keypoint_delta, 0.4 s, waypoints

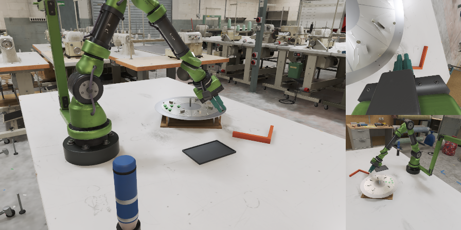R 186 310 911, 56 79 23, 81 -59 5, 6. Camera 401, 0 35 94, 100 -1 0

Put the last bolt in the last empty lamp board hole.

R511460655487512429479524435
